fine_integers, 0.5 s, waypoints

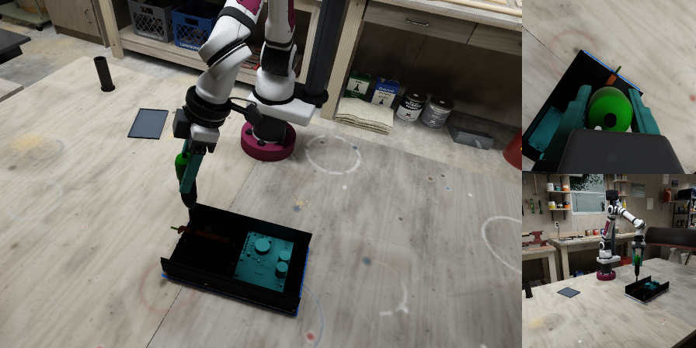R 420 -29 993, 18 -25 -95, -81 -59 0, 37. Camera 760 214 1432, -67 -20 -72, -36 93 8
41960,-2943,99327,26506,-13413,4116,3701

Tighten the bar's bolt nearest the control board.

41714,-1750,100896,26569,-13514,4163,2034
